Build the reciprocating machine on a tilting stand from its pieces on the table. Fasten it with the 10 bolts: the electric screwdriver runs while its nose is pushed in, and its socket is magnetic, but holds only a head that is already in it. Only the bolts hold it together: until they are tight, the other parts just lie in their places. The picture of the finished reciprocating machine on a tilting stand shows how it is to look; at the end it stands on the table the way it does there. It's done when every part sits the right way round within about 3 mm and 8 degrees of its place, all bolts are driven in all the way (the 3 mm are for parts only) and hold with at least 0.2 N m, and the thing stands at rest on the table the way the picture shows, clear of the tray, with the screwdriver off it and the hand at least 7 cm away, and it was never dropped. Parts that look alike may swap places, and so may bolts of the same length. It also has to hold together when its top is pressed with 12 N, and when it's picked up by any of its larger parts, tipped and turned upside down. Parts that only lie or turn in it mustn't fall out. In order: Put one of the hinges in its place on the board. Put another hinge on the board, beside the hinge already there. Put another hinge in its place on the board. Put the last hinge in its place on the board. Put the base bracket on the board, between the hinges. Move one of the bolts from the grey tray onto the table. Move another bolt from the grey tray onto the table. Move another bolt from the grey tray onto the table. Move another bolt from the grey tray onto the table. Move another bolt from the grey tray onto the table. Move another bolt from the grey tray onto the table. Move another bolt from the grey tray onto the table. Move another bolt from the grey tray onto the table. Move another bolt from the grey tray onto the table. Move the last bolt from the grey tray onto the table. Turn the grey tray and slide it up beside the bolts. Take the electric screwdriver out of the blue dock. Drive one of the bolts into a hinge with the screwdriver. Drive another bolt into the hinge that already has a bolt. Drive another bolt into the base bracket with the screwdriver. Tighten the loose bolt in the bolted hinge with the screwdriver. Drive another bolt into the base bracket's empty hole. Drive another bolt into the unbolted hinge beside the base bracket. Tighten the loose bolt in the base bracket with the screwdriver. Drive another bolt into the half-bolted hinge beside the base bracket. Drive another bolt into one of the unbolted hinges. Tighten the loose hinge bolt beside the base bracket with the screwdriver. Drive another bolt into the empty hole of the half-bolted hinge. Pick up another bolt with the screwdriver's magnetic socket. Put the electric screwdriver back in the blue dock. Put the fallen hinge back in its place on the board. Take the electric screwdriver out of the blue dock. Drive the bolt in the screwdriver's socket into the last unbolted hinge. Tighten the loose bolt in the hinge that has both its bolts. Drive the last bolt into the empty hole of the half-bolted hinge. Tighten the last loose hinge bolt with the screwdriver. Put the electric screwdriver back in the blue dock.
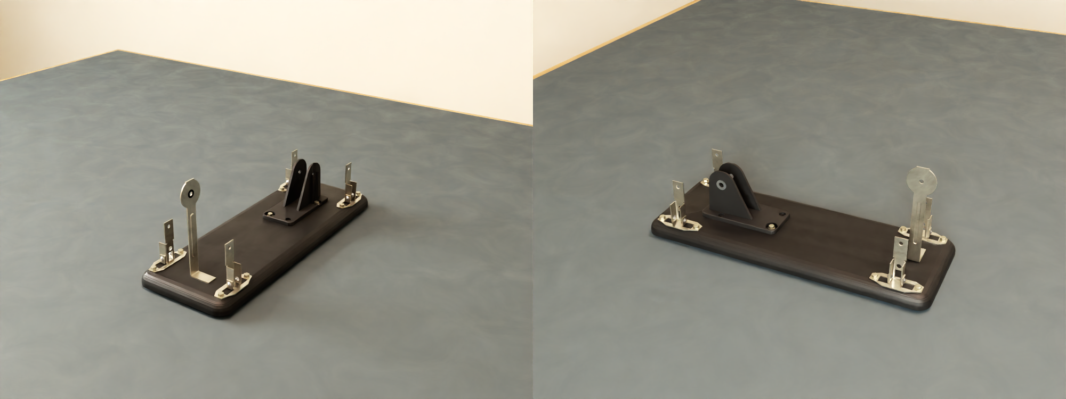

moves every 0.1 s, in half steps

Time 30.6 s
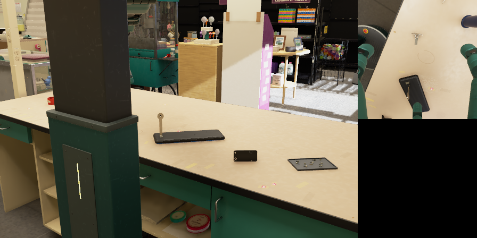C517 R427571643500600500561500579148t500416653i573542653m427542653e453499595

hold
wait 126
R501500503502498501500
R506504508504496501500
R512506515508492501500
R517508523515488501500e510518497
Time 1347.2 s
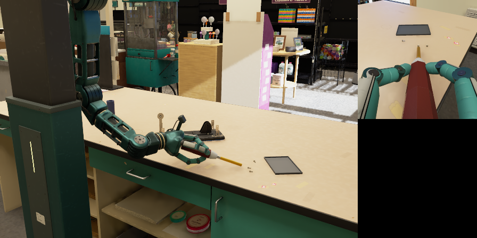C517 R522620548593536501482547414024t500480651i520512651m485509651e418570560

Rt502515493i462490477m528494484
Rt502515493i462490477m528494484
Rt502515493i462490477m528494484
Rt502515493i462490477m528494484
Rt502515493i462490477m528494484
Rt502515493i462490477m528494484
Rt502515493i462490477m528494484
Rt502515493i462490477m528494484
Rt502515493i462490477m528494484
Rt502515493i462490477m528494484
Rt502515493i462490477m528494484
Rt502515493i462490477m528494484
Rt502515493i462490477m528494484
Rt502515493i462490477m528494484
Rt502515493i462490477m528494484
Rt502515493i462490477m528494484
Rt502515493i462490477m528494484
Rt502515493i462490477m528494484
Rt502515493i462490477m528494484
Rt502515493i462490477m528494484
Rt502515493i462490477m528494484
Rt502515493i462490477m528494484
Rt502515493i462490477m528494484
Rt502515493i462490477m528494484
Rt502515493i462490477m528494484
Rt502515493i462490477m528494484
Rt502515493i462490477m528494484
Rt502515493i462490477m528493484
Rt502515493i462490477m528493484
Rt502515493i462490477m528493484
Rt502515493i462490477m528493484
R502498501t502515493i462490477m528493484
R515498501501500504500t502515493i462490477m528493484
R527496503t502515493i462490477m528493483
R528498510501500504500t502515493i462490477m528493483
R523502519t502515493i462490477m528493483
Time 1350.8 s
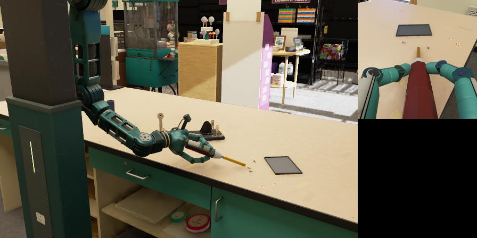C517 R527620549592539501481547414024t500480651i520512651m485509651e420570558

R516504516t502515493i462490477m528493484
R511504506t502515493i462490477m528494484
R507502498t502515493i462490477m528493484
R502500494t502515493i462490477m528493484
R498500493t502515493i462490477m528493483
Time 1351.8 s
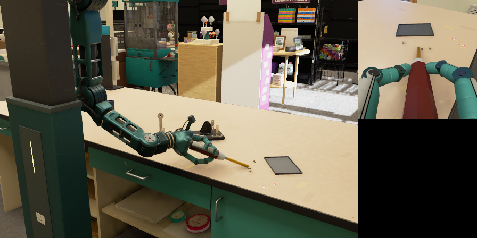C517 R530621550592539501481547414024t500480651i520512651m485509651e423570557

R494494506t502515493i462490477m529493483
R487492502t502515493i462490477m528493483
R481492489t502515493i462490477m528493483
R479496480t502515493i462490477m528493483
R480500484t502515492i462490477m528493483
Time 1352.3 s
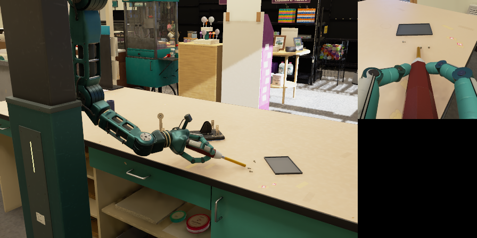C517 R526620548592539501481547414024t500480651i520512651m485509651e420570559

R483504494t502515492i462490477m528493483
Rt502515493i462490477m528493483
R497500501t502515493i462490477m529493483
Rt502515493i462490477m529493483
Rt502515493i462490477m528493483
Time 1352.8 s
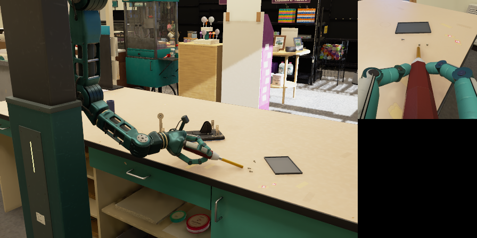C517 R524620548592539501481547414024t500480651i520512651m485509651e419570559

Rt502515493i462490477m528493483
Rt502515493i462490477m528493483
Rt502515493i462490477m529493483
Rt502515493i462490477m529493483
Rt502515493i462490477m528493483
Rt502515493i462490477m528493483
Rt502515493i462490477m529493483
Rt502515493i462490477m529493483
Rt502515493i462490477m529493483
Rt502515493i462490477m529493483
Rt502515493i462490477m529493483
Rt502515493i462490477m529493483
Rt502515493i462490477m529493483
Rt502515493i462490477m529493483
Rt502515493i462490477m529493483
Rt502515493i462491477m529493483
Rt502515493i462491477m529493483
Rt502515493i462491477m529493483
Rt502515493i462491477m529493483
Rt502515493i462491477m529493483
Rt502515493i462491477m529493483
Rt502515493i462491477m529493483
Rt502515493i462491477m529493483
Rt502515493i462491477m529493483
Rt502515493i462491477m529493483
Rt502515493i462491477m529493483
Rt502515493i462491477m529493483
Rt502515493i462491477m529493483
Rt502515493i462491477m529493483
Rt502515493i462491477m529493483
Rt502515493i462491477m529493483
R498498499498500499500t502515493i462491477m529493483
R501498498494498500500t502515493i462491477m529493483
R503498497489496500500t502515493i462491477m529493483
R505496498487494500500t502515493i462491477m529493483
R505498498487494500500t502515493i462491477m529493483
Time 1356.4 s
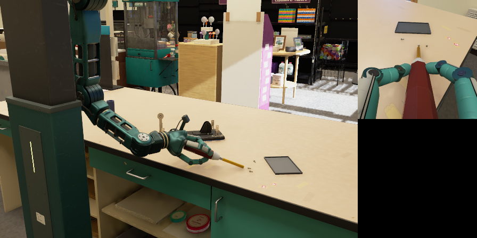C517 R524620547592539500482542411024t500480651i520512651m485509651e420570559

R505498498487494500500t502515493i462491477m529493483
R504498499487496500500t502515493i462491477m529493483
R507498498487496500500t502515493i462491477m529493483
R509498499487496500500t502515493i462491477m529493483
R515498499t502515493i462491477m529493483
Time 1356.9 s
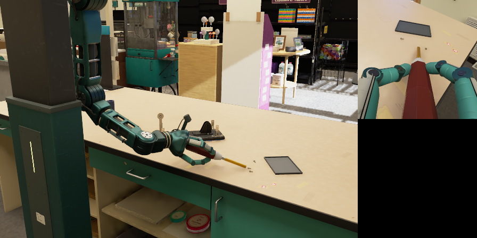C517 R526620547592539500487531406024t500480651i520512651m485509651e421570558

R519498500497498501500t502515493i462491477m529493483
R522498499t502515493i462491477m529493483
R522498499t502515493i462491477m529493483
R522498499t502515493i462491477m529493483
R522498499t502515493i462491477m529493483
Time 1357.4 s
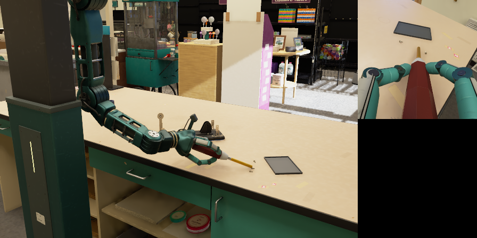C517 R532620547592539500488529405024t500480651i520512651m485509651e425570556

R519498500t502515493i462491477m529493483
R519498500t502515493i462491477m529493483
R522498499t502515493i462491477m529493483
R522498499t502515493i462491477m529493483
R521498501t502515493i462491477m529493483
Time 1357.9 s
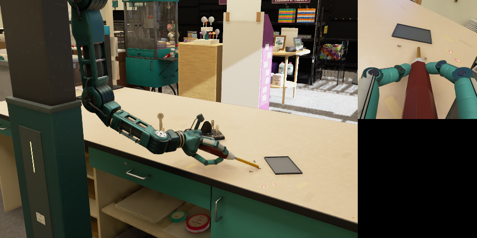C517 R538620547592539500488529405024t500480651i520512651m485509651e430570554

R521500501t502515493i462491477m529493483
R522498499t502515493i462491477m529493483
R522498499t502515493i462491477m529493483
R521498501t502515493i462491477m529493483
R521498501t502515493i462491477m529493483
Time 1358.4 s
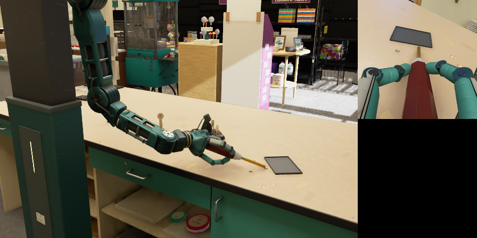C517 R544620547592539500488529405024t500480651i520512651m485509651e436570552

R511500500t502515493i462491477m529493483
R503498499t502515493i462491477m529493483
R487498500t502515493i462491477m529493483
R477498500t502515493i462491477m529493483
R472500501t502515493i462491477m529493483
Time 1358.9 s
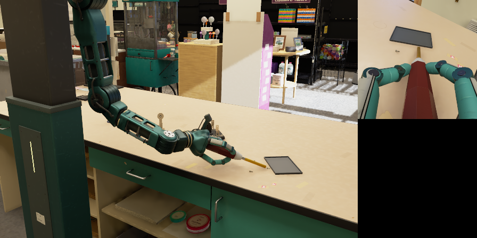C517 R544620547592540500488529405024t500480651i520512651m485509651e435570552

R475502500t502515493i462491477m529493483
R485504501t502515493i462491477m529493483
R496504501t502515493i462491477m529493483
R504504499t502515493i462491477m529493483
R507500498t502515493i462491477m529493483
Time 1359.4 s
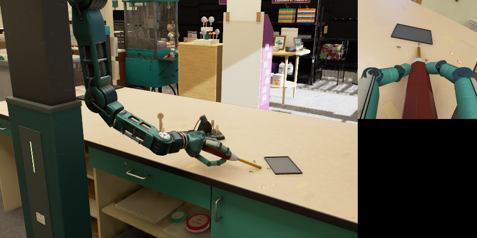C517 R540621547592540500488529405024t500480651i520512651m485509651e433570552

R506498500t502515493i462491478m529493483
R504498499t502515493i462491478m529493483
Rt502515493i462491477m529493483
Rt502515493i462491477m529493483
Rt502515493i462491478m529493483
Rt502515493i462491478m529493483
Rt502515493i462491478m529493483
Rt502515493i462491477m529493483
Rt502515493i462491477m529493483
Rt502515493i462491478m529493483
Rt502515493i462491478m529493483
Rt502515493i462491478m529493483
Rt502515493i462491478m529493483
Rt502515493i462491478m529493483
Rt502515493i462491478m529493483
Rt502515493i462491478m529493483
Rt502515493i462491478m529493483
Rt502515493i462491478m529493483
Rt502515493i462491478m529493483
Rt502515493i462491478m529493483
Rt502515493i462491478m529493483
Rt502515493i462491478m529493483
Rt502515493i462491478m529493483
Rt502515493i462491478m529493483
Rt502515493i462491478m529493483
Rt502515493i462491478m529493483
Rt502515493i462491478m529493483
Rt502515493i462491478m529493483
Rt502515493i462491478m529493483
Rt502515493i462491478m529493483
Rt502515493i462491478m529493483
Rt502515493i462491478m529493483
Rt502515493i462491478m529493483
Rt502515493i462491478m529493483
Rt502515493i462491478m529493483
Rt502515493i462491478m529493483
Rt502515493i462491478m529493483
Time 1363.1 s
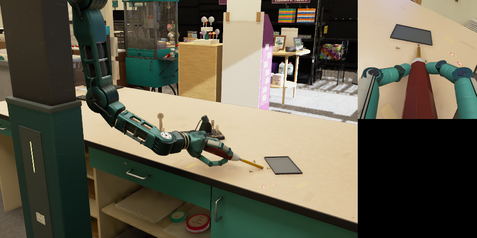C517 R542621547592539500488529405024t500480651i520512651m485509651e434570552

R504500501t502515493i462491478m529493483
R508502503t502515493i462491478m529493483
R510500501t502515493i462491478m529493483
R510500501t502515493i462491478m529493483
R509500499t502515493i462491478m529493483
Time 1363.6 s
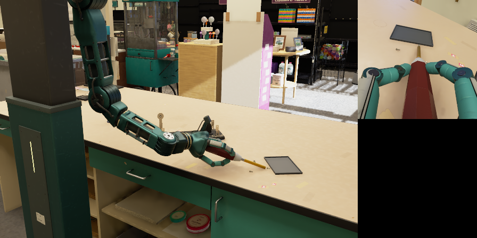C517 R544622547592539500488529405024t500480651i520512651m485509651e436570551

R509498499t502515493i462491478m529493483
R506498500t502515493i462491478m529493483
R506498502t502515493i462491478m529493483
R504498501t502515493i462491478m529493483
R504498499t502515493i462491478m529493483
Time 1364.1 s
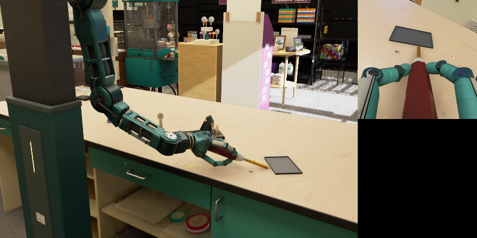C517 R546621547592539500488529405024t500480651i520512651m485509651e438569551

R504500499t502515493i462491478m529493483
R506500500t502515493i462491478m529493483
Rt502515493i462491478m529493483
Rt502515493i462491478m529493483
R496498501t502515493i462491478m529493483
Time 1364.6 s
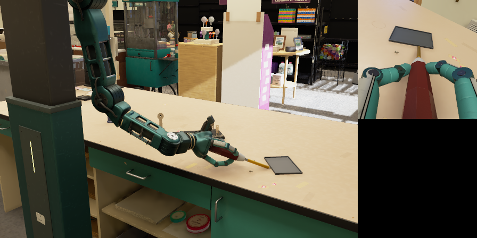C517 R547622547592539500488529405024t500480651i520512651m485509651e439569550

R491498501t502515493i462491478m529493483
R490498499489496500500t502515493i462491478m529493483
R494498498475490500500t502515493i462491478m529493483
R498500499478492501500t502515493i462491478m529493483
R504500499491496501500t502515493i462491478m529493483
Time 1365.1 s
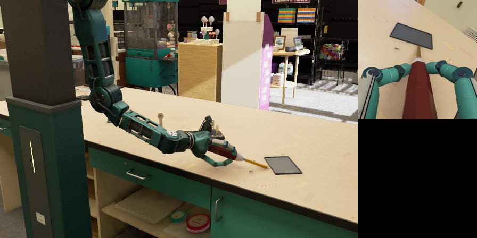C517 R545621547592539500492517402024t500480651i520512651m485509651e437569551

R506500500t502515493i462491478m529493483
R506498500t502515493i462491478m529493483
R504498501t502515493i462491478m529493483
Rt502515493i462491478m529493483
Rt502515493i462491478m529493483
R496496499t502515493i462491478m529493483
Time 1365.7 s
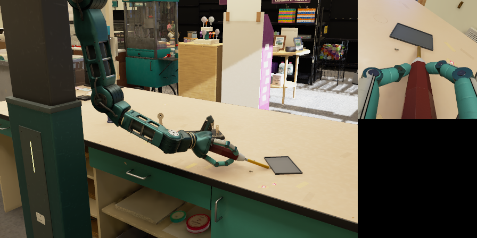C517 R547622547592540500493517402024t500480651i520512651m485509651e439569551

R492494499503502499500t502515493i462491478m529493483
R485494501506504500500t502515493i462491478m529493483
R482494502511504500500t502515493i462491478m529493483
R483494500513504498500t502515493i462491478m529493483
R485496499513506500500t502515493i462491478m529493483
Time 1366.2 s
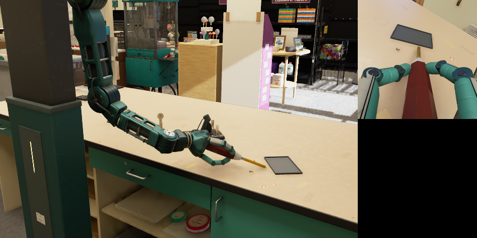C517 R543620547592539500490524403024t500480651i520512651m485509651e435570552

R489498500511506500500t502515493i462491478m529493483
R494498500507502498500t502515493i462491478m529493483
Rt502515493i462491478m529493483
R500498500500500500500t502515493i462491478m529493483
Rt502515493i462491478m529493483
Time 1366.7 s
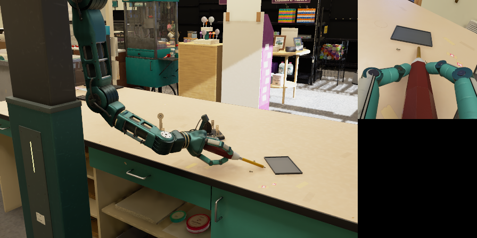C517 R542620547592539500488529405024t500480651i520512651m485509651e434570552

Rt502515493i462491478m529493483
Rt502515493i462491478m529493483
Rt502515493i462491478m529493483
Rt502515493i462491478m529493483
Rt502515493i462491478m529493483
Rt502515493i462491478m529493483
Rt502515493i462491478m529493483
Rt502515493i462491478m529493483
Rt502515493i462491478m529493483
Rt502515493i462491478m529493483
Rt502515493i462491478m529493483
Rt502515493i462491478m529493483
Rt502515493i462491478m529493483
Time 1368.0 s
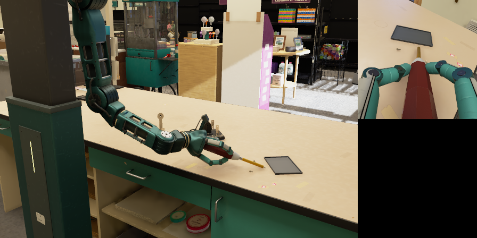C517 R542620547592539500488529405024t500480651i520512651m485509651e434570552

Rt502515493i462491478m529493483
Rt502515493i462491478m529493483
Rt502515493i462491478m529493483
Rt502515493i462491478m529493483
Rt502515493i462491478m529493483
Rt502515493i462491478m529493483
Rt502515493i462491478m529493483
Rt502515493i462491478m529493483
Rt502515493i462491478m529493483
Rt502515493i462491478m529493483
Rt502515493i462491478m529493483
Rt502515493i462491478m529493483
Rt502515493i462491478m529493483
Rt502515493i462491478m529493483
Rt502515493i462491478m529493483
Rt502515493i462491478m529493483
Rt502515493i462491478m529493483
Rt502515493i462491478m529493483
R499494502t502515493i462491478m529493483
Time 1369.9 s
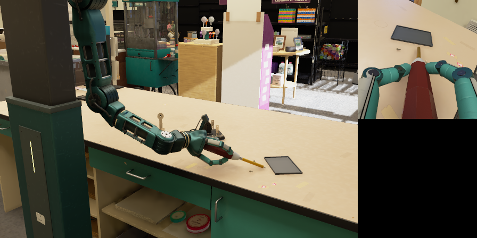C517 R542620547592539500488529405024t500480651i520512651m485509651e434570552

R499482508495496496500t502515493i462491478m529493483
R500474517490492492500t502515493i462491478m529493483
R502474530481486487500t502515493i462491478m529493483
R502476541476480483500t502515493i462491478m529493483
R503478546473478482500t502515493i462491478m529493483
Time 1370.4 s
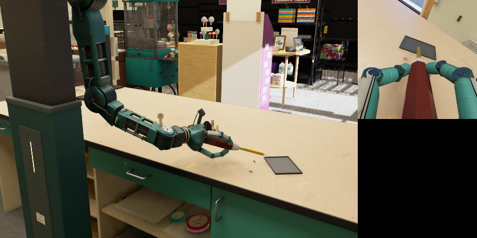C517 R543614555595530506502515401024t500480651i520512651m485509651e432570553

R505478544473478482500t502515493i462491478m529493483
R505478546473478482500t502515493i462491478m529493483
R504476544473478482500t502515493i462491478m529493483
R504478544474478482500t502515493i462491478m529493483
R503478546474478482500t502515493i462491478m529493483
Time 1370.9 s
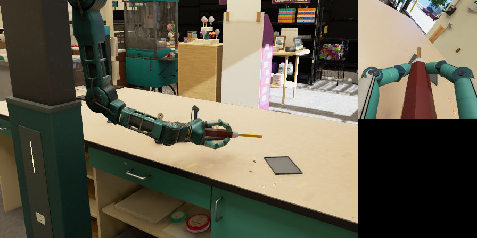C517 R544608567597516520522488403024t500480651i520512651m485509651e433570554

R503478546473478480500t502515493i462491478m529493483
R501478545473478480500t502515492i462491478m529493483
R497480545475478481500t502515492i462491478m529493483
R490480547478478479500t502515492i462491478m529493483
R485480548478476477500t502515493i462491478m529493483
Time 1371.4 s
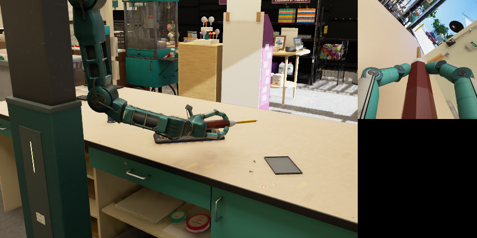C517 R543603579594505535534463414024t500480651i520512651m485509651e434570554

R483482547478476477500t502515493i462491478m529493483
R483480547478478477500t502515493i462491478m529493483
R483480549478478479500t502515493i462491478m529493483
R483482549476476479500t502515493i462491478m529493483
R483482549476476477500t502515493i462491478m529493483
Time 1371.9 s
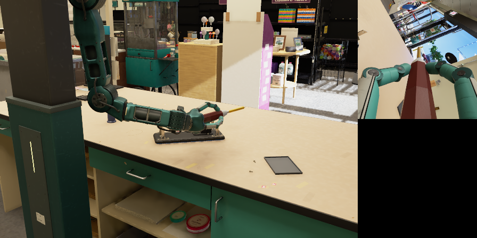C517 R537598594583496556541436435024t500480651i520512651m485509651e434570555

R483480547478476477500t502515493i462491478m529493483
R481480546478476477500t502515492i462491478m529493483
R480480546478476477500t502516492i462491478m529493483
R476482544481476476500t502516492i462491478m529493483
R473484539481476476500t502515493i462491478m529493483
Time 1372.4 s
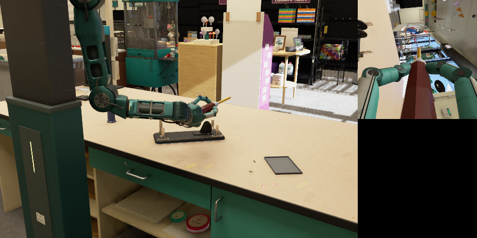C517 R531593607567492574537417458024t500480651i520512651m485509651e435570555

R468484537481476476500t502515493i462491478m529493483
R466482537483476477500t502515493i462491478m529493483
R466484537483476477500t502516492i462491478m529493483
R466484537483474477500t502516492i462491478m529493483
R466484537481474476500t502516492i462491478m529493483
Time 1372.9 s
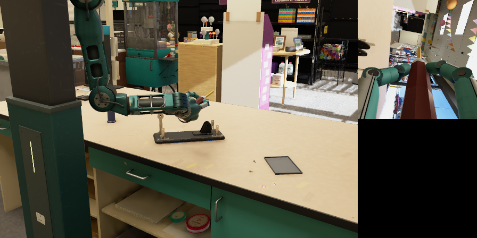C517 R522589616548493587526406478024t500480651i520512651m485509651e434570556

R468482537482476474500t502516492i462491478m529493483
R468484537483476475500t502516492i462491478m528493483
R468484535483474477500t502516492i462491478m528493483
R468484531483474477500t502516492i462491478m528493483
R466484524483474477500t502516493i462491478m528493484
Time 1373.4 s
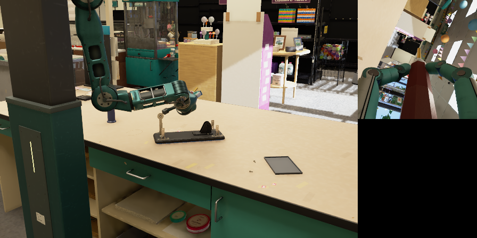C517 R512585627523501597504400500024t500480651i520512651m485509650e435570557

R464486519483474475500t502516493i462491478m528493484
R464486517483474475500t502516492i462491478m528493484
R464488517485474478500t502516492i462491478m528493484
R464486517485474478500t502516492i462491478m528493484
R464486517485474476500t502516492i462491478m528493484
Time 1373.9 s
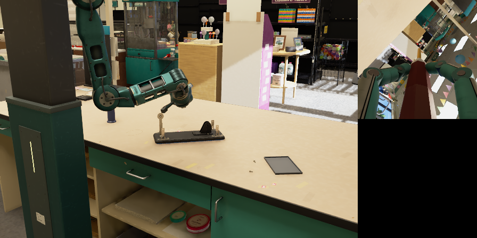C517 R502582632500513599480403513024t500480651i520512651m485509651e436570558

R464486517485474476500t502516492i462491478m528494484
R464486517483474475500t502516492i462491478m528494484
R464486517483474475500t502516492i462491478m528494484
R466488513485472476500t502516492i462491478m528494484
R469488508485472478500t502516492i462491478m528494484
